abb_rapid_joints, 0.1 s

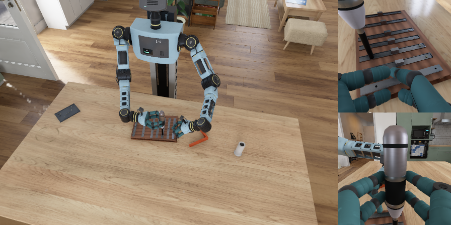R joints 42 -12 -17 43 96 -71 -6, 546 156 163, -3 100 2, 100 3 1, 25, tips 18 -20 130, 19 22 131, -19 21 131, -19 -20 130. L joints 39 39 -35 60 105 -91 -8, 504 223 56, -13 -81 -57, -99 15 0, 0, tips 2 -1 132, 19 -13 105, -19 -13 106, -19 13 106. Torso joints 661. Base. Camera 1276 384 1166, -62 -15 -77, -23 97 -1
T_ROB_R: MoveAbsJ [41.9,-12.1,-17.5,42.6,95.8,-70.8,-5.6], vmax, fine, tool0;
T_ROB_R: g_MoveTo 25.3;
T_ROB_R: Set_thumb [18.3,-19.8,130.2];
T_ROB_R: Set_index [18.6,21.6,130.6];
T_ROB_R: Set_middle [-18.6,21.3,130.6];
T_ROB_R: Set_ring [-18.6,-20.1,129.7];
T_ROB_L: MoveAbsJ [39.2,39.4,-35.1,59.7,104.9,-90.8,-7.6], vmax, fine, tool0;
T_ROB_L: g_MoveTo 0.0;
T_ROB_L: Set_thumb [1.7,-0.9,132.5];
T_ROB_L: Set_index [18.6,-12.8,105.3];
T_ROB_L: Set_middle [-18.6,-12.6,105.8];
T_ROB_L: Set_ring [-18.6,12.7,105.8];
Set_torso [661.2];
Set_base [0.0,0.0,0.0];

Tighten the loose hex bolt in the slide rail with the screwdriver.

T_ROB_R: MoveAbsJ [37.9,-11.4,-15.8,46.2,97.9,-72.9,-11.7], vmax, fine, tool0;
T_ROB_R: g_MoveTo 10.5;
T_ROB_R: Set_thumb [17.7,-0.6,122.7];
T_ROB_R: Set_index [18.6,-11.1,113.7];
T_ROB_R: Set_middle [-18.6,-11.4,113.8];
T_ROB_R: Set_ring [-18.6,9.6,115.4];
T_ROB_L: MoveAbsJ [39.1,39.4,-35.1,59.8,104.9,-90.8,-7.5], vmax, fine, tool0;
T_ROB_L: Set_thumb [1.5,-1.3,131.7];
T_ROB_L: Set_index [18.6,-12.9,105.2];
T_ROB_L: Set_middle [-18.6,-12.7,105.8];
T_ROB_L: Set_ring [-18.6,12.9,105.9];
